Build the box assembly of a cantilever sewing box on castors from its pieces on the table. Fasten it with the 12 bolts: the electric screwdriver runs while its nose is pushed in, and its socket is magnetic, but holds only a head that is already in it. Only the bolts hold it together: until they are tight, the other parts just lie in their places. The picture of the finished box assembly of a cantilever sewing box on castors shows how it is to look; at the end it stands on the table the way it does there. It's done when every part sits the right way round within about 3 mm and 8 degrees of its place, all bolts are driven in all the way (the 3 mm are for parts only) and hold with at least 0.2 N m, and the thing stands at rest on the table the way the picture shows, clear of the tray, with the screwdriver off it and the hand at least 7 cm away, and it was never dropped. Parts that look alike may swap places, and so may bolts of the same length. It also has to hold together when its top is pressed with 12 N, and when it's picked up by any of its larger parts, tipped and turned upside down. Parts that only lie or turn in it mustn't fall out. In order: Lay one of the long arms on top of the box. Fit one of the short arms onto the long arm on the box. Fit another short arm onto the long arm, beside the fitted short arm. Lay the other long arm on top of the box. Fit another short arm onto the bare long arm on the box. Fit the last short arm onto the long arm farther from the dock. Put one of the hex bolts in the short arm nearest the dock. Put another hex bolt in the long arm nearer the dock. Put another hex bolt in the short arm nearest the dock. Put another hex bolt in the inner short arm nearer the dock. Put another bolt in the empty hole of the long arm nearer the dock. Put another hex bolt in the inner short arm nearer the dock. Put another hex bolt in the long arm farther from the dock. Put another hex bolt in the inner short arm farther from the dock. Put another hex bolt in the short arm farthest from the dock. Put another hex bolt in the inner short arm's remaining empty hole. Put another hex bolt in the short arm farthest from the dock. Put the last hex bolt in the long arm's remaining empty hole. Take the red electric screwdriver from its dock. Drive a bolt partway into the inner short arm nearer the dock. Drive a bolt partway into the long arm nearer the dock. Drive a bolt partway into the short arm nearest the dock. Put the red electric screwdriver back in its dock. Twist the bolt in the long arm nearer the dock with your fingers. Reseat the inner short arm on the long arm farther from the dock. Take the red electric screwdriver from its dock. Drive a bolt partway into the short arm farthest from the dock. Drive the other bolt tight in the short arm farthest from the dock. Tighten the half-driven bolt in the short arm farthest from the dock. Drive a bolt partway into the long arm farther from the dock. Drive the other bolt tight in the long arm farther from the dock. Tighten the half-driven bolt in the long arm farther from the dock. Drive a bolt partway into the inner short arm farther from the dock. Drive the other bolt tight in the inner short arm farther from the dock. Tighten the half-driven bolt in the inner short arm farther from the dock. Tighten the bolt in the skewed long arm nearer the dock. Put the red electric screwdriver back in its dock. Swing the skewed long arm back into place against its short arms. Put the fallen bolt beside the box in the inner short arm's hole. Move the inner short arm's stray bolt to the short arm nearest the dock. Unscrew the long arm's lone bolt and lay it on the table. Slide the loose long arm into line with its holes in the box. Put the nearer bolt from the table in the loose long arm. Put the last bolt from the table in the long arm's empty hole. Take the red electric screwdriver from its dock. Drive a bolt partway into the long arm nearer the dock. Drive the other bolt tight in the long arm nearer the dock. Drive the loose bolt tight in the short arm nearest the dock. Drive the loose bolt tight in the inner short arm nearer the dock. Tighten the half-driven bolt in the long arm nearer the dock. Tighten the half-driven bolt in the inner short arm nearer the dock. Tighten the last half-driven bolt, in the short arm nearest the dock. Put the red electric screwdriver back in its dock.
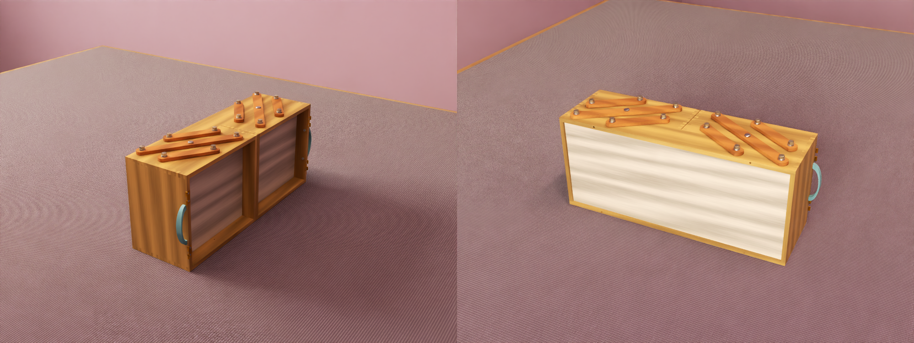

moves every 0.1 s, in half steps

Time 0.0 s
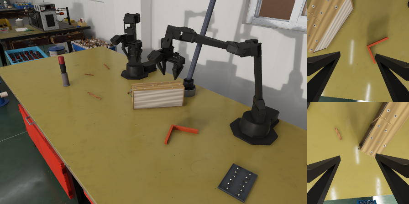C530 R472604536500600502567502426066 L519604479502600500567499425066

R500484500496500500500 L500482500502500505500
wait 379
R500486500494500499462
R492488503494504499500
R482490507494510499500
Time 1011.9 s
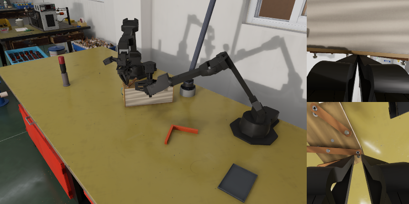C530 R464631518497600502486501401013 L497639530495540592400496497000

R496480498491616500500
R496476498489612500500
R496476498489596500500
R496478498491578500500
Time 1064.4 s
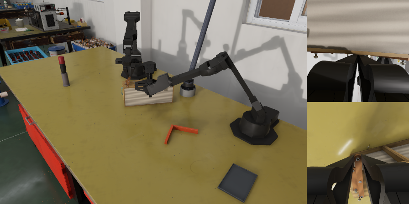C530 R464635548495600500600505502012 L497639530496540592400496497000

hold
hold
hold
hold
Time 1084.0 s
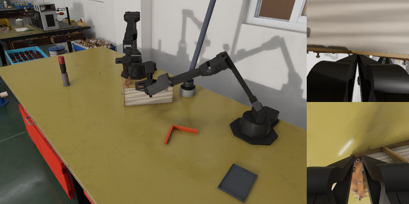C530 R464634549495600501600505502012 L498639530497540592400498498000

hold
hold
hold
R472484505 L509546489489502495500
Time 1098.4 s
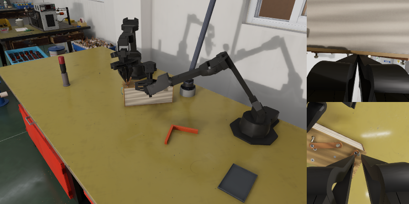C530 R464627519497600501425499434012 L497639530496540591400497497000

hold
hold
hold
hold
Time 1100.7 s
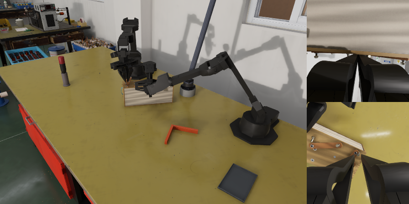C530 R463627519497600501425499434012 L497639530496540591400497497000

hold
hold
hold
hold
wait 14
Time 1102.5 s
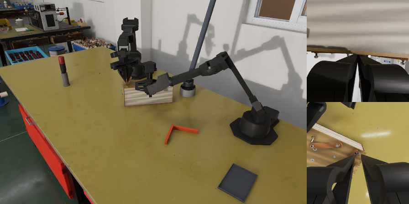C530 R463627519497600501424498434012 L497639530496540591400497497000

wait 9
R495484496
R495488498
R494492499
R491498500
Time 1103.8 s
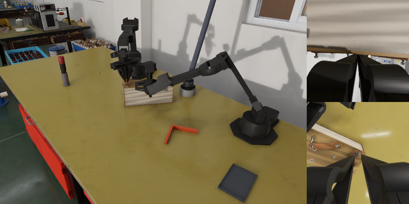C530 R463628519497600501424498434012 L497639530496540591400497497000

R490504502
R490506502
R493508501497502501500
R494506499
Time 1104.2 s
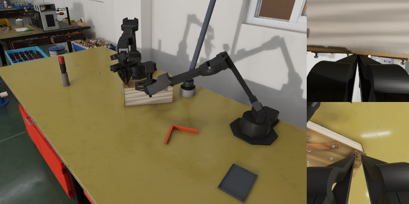C530 R463631519497600501424498435012 L497639530496540591400497497000

R496502498
hold
R496496498
hold
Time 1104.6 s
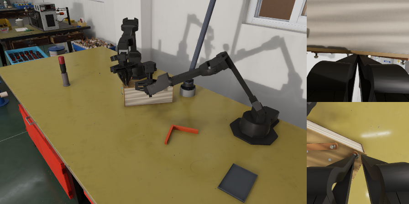C530 R463632519497600501424498435012 L497639530496540591400497497000

hold
hold
hold
hold
hold
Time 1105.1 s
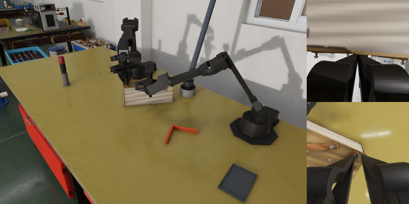C530 R463632519497600501424498435012 L497639530496540591400497497000

hold
R496492498497502501503
hold
R498486499496502500497
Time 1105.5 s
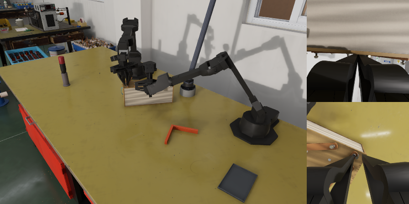C530 R463632519497600501424498435015 L497639530496540591400497497000

R502472496494500499500
R504462495492498499500
R507460494
R508464492
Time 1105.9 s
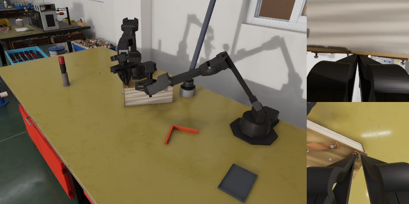C530 R463632519497600501424499435011 L497639530496540591400497497000

R507476494491498500500
R506486496494498499500
R508490497496498500500
R509494500
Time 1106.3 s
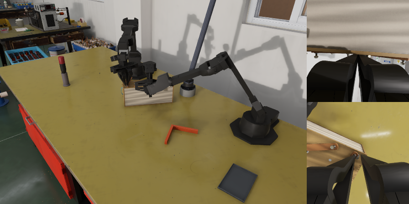C530 R463632519497600501424498435011 L497639530496540591400497497000

hold
hold
hold
hold
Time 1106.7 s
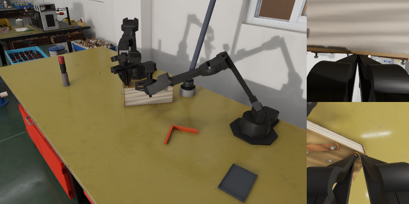C530 R463633519497600501424498435011 L497639530496540591400497497000

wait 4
R503484499
R501480498496500500500
R499472497494500499500
R498462495491500500500
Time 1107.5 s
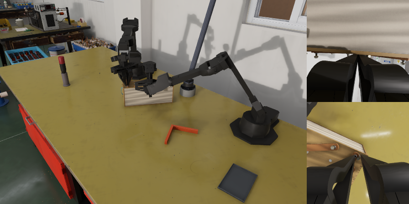C530 R463633519497600501424499435011 L497639530496540591400497497000

R498458495
hold
R498466495493500501500
R498476495
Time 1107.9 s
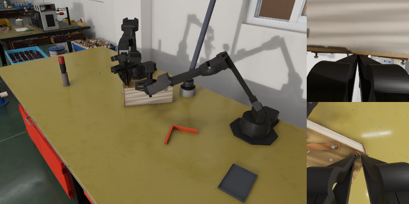C530 R463632520497600502424499435011 L497639530496540591400497497000

R498484495495500502500
R498490495
hold
hold
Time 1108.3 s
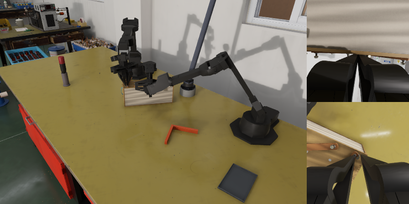C530 R463633519497600501424498434011 L497639530496540591400497497000

hold
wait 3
R501488498498500499489
hold
hold
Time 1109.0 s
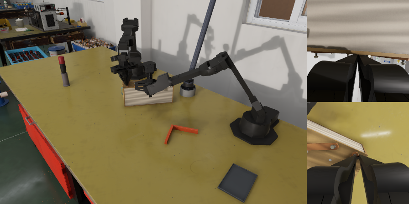C530 R463633519497600501424498435005 L497639530496540591400497497000

hold
hold
hold
hold
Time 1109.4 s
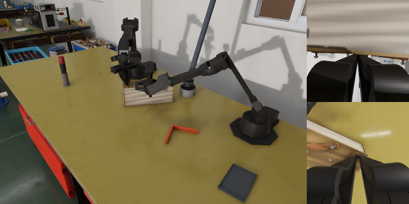C530 R463633519497600501424498435005 L497639530496540591400497497000

hold
hold
hold
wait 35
R499490497
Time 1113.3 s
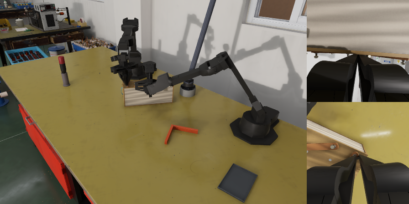C530 R463633519497600501424499435005 L497639530496540591400497497000

R499492497497494501500
R499494497497488501500
R498498499500484500500
R498502499500480500500
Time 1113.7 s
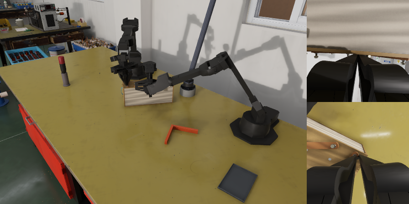C530 R463633519497600501427499431005 L497639530496540591400497497000

R500504500500478500500
R499506502500476500500
R499506502502472501500
R499506502502468501500
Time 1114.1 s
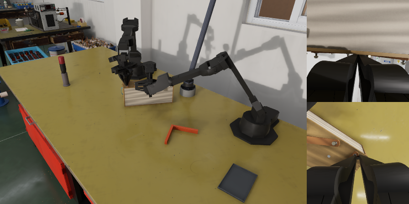C530 R463633519497600501437499423005 L497639530496540591400497497000

R499506502502464501500
R499506502502462501500
R500506500502462501500
R500506500502462501500
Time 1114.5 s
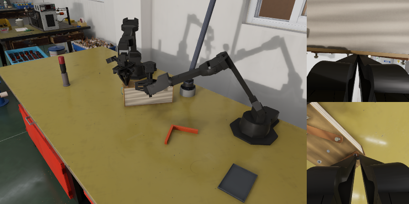C530 R463633519497600501454499411005 L497639530496540591400497497000

R499504502502462501500
R499504502502462501500
R499506502502462501500
R499506502502462501500
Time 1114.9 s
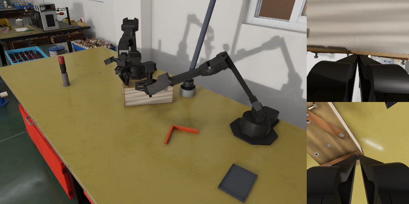C530 R463633519497600500473500404005 L497639530496540591400497497000

R499506502502464501500
R499506502502464501500
R499504502502462501500
R499504502502462501500
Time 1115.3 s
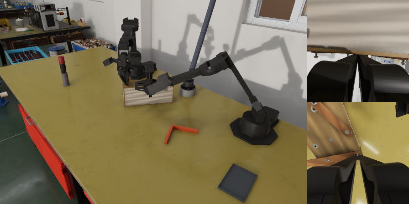C530 R463633519497600500494500400005 L497639530496540591400497497000

R499504502500462500500
R499504502500464500500
R499504502500464500500
R499504502502464501500
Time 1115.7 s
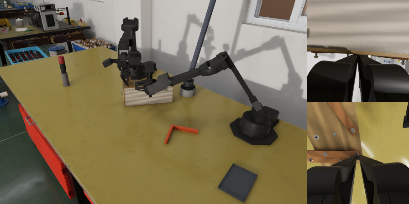C530 R463633519497600500515500401005 L497639530496540591400497497000

R499504502502462501500
R499504502502462501500
R499504502502462501500
R499504502502464501500
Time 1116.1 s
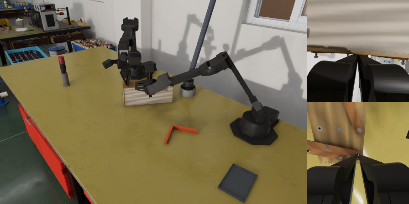C530 R463633519497600499535501406005 L497639530496540591400497497000

R499500502500474500500
R500496500
R498494499497494501500
R498490499
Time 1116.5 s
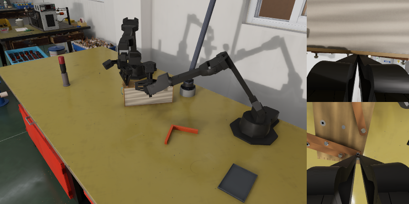C530 R463633519497600499545501411005 L497639530496540591400497497000

R498490499496498500500
hold
hold
hold
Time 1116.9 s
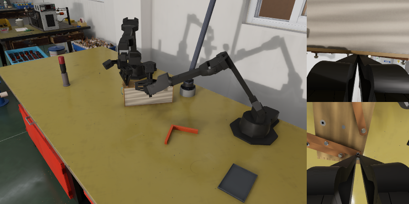C530 R463633519497600499545501411005 L497639530496540591400497497000

hold
hold
hold
hold
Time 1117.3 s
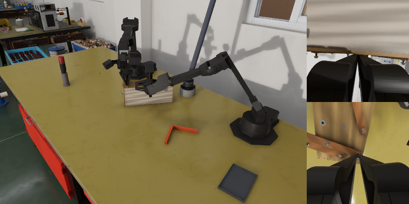C530 R463633519497600499545500411005 L497639530496540591400497497000

hold
hold
hold
hold
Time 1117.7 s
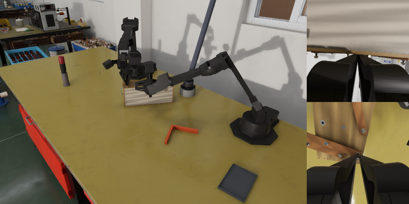C530 R463633519497600499545500411005 L497639530496540591400497497000

hold
hold
hold
hold
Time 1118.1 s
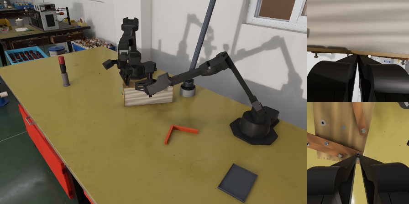C530 R463633519497600499545500411005 L497639530496540591400497497000

hold
hold
hold
hold
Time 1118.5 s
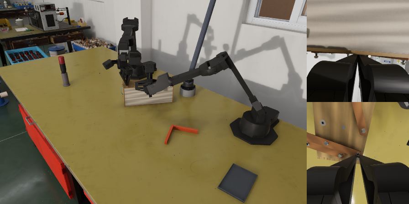C530 R463633519497600499545500411005 L497639530496540591400497497000

hold
hold
hold
hold
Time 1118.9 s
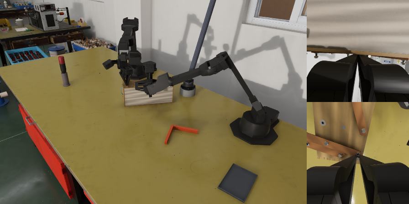C530 R463633519497600499545500411005 L497639530496540591400497497000

hold
hold
hold
hold
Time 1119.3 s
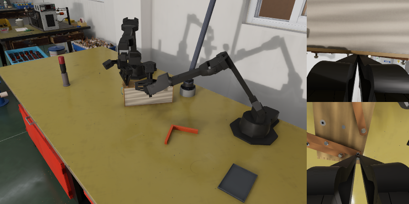C530 R463633519497600499545500411005 L497639530496540591400497497000

hold
hold
hold
hold
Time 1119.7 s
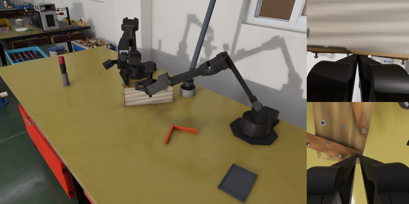C530 R463633519497600499545500411005 L497639530496540591400497497000

hold
hold
hold
hold
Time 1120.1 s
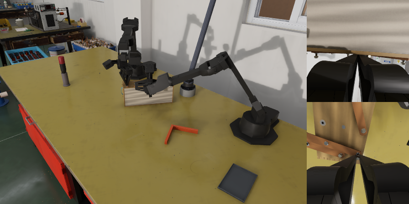C530 R463633519497600499545500411005 L497639530496540591400497497000

hold
hold
hold
hold
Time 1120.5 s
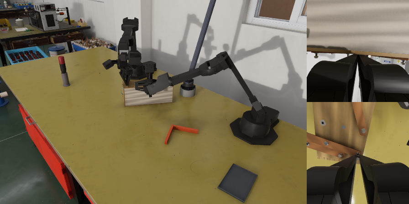C530 R463633519497600499545500411005 L497639530496540591400497497000

hold
hold
hold
hold
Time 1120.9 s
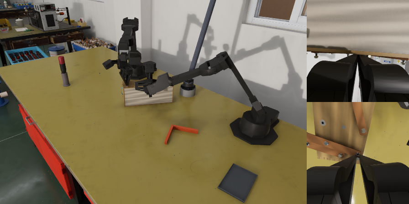C530 R463633519497600499545500411005 L497639530496540591400497497000

hold
hold
hold
hold
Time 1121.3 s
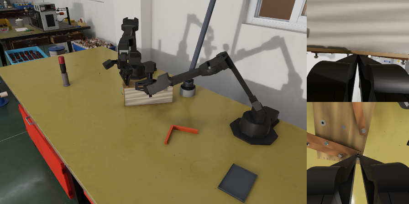C530 R463633519497600499545500411005 L497639530496540591400497497000

hold
hold
hold
hold
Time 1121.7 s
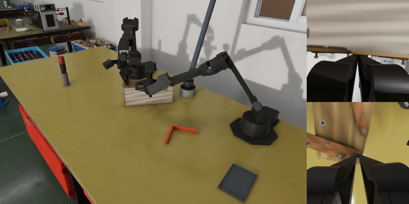C530 R463633519497600499545500411005 L497639530496540591400497497000

hold
hold
hold
hold
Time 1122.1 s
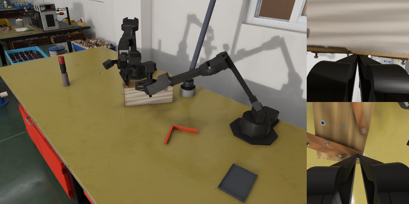C530 R463633519497600499545500411005 L497639530496540591400497497000

hold
hold
hold
hold
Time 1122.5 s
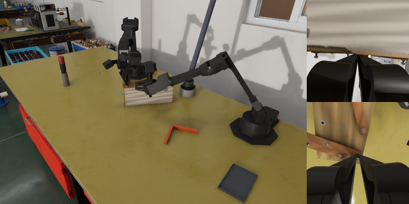C530 R463633519497600499545500411005 L497639530496540591400497497000

hold
hold
hold
hold
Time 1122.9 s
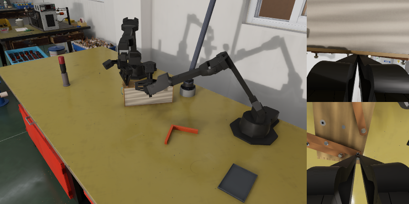C530 R463633519497600499545500411005 L497639530496540591400497497000

hold
hold
hold
hold
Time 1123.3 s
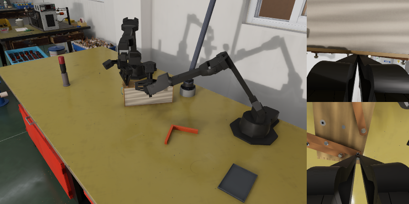C530 R463633519497600499545500411005 L497639530496540591400497497000

hold
hold
R498490499497500501515
R498490499497500501508 L501498498499500502500
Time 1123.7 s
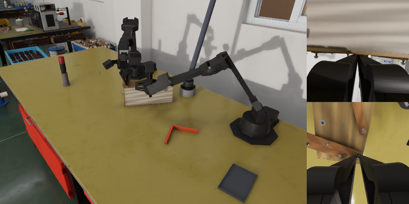C530 R463633519497600498545500411010 L497639530496540591400497497000

R498488499 L499488497
R499476497496500500500 L495470498502500505500
R499460497491500500500 L492452499503498508500
R500446496 L491436496502498510500
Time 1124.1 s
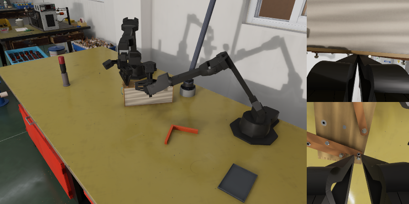C530 R463633519497600499545501411013 L497639530496540591400497497000

R502432496 L492422494
R505424502 L498410486499496508500
R512422512488500501505 L505406474497494503530
R522428525 L516412455489488495500
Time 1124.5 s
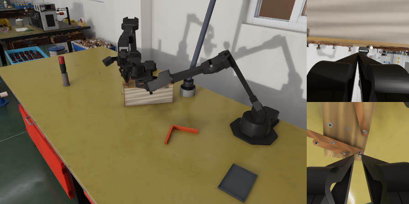C530 R463629520497600500545501411014 L498635530496541591400498496000

R533434539491500500500 L530424432483482488500
R545446557 L545434413476474480500
R550454570 L554442399469468477500
R555458577 L560448389464464473500
